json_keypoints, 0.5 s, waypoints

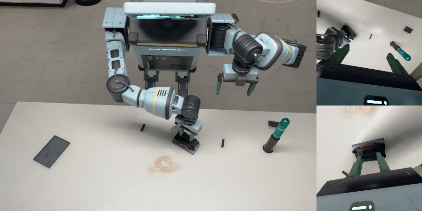R 485 105 76, 0 0 -100, -52 -85 0, 42. L 444 265 336, 0 0 -100, 0 100 0, 110. Base. Camera 1127 16 1073, -63 -4 -78, -6 100 0
{"right": {"points": [485.0, 105.2, 195.6, 501.1, 131.7, 75.6, 468.9, 78.9, 75.6]}, "left": {"points": [443.8, 264.9, 455.9, 443.9, 329.7, 335.8, 444.0, 199.7, 336.0]}, "base": [0.0, 0.0, 0.000]}

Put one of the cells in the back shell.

{"right": {"points": [485.2, 104.4, 186.7, 498.6, 126.7, 66.7, 471.7, 82.3, 66.7]}, "base": [0.0, 0.1, 0.000]}
